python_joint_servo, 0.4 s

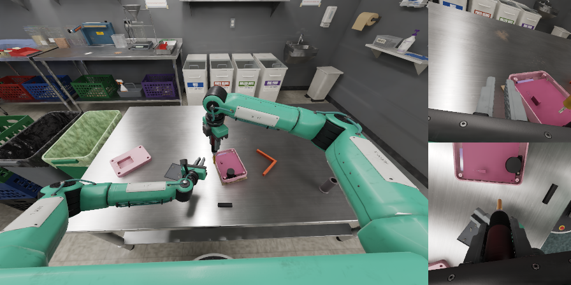R joints 80 20 -79 98 -98 98 136, 563 -18 258, 0 1 -100, -87 -50 -1, 30. L joints 51 34 -96 108 -31 -61 -74, 605 48 101, 92 -29 -26, -27 -95 14, 14. Torso joints 675. Base. Camera 137 -3 707, 70 -2 -72, -3 -100 0
right.servo_j([1.403, 0.355, -1.376, 1.702, -1.716, 1.710, 2.369])
right.gripper.move(0.030)
left.servo_j([0.898, 0.595, -1.670, 1.882, -0.538, -1.058, -1.283])
left.gripper.move(0.014)
torso.move(0.675)
base.move(0.000, 0.000, 0.000)

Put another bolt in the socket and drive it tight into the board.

right.servo_j([1.321, 0.470, -1.416, 1.809, -1.776, 1.657, 2.362])
right.gripper.move(0.010)
left.servo_j([1.048, 0.606, -1.607, 1.796, 0.137, -0.755, -1.249])
